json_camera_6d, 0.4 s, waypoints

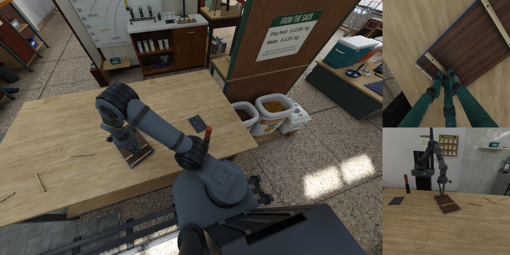R -344 151 805, 0 56 83, -69 -60 41, 18. Base. Camera 802, 0 -56 -83
{"arm": {"position": [-0.344, 0.151, 0.805], "rotation": [-0.725, 0.571, -0.385, -0.689, -0.601, 0.406], "gripper": 0.018}, "base": [0.000, 0.000, 0.000]}

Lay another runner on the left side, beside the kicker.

{"arm": {"position": [-0.346, 0.153, 0.809], "rotation": [-0.725, 0.570, -0.387, -0.689, -0.603, 0.403], "gripper": 0.014}, "base": [0.000, 0.001, 0.000]}
